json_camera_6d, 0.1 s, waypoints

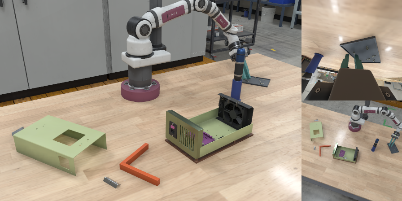R 455 -113 1493, 25 94 -24, 87 -10 49, 17. Camera 583, 0 -90 -44
{"arm": {"position": [0.455, -0.113, 1.493], "rotation": [-0.437, 0.327, 0.838, 0.865, -0.101, 0.491], "gripper": 0.017}}

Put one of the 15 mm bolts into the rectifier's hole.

{"arm": {"position": [0.455, -0.114, 1.495], "rotation": [-0.370, 0.477, 0.797, 0.864, -0.139, 0.484], "gripper": 0.017}}
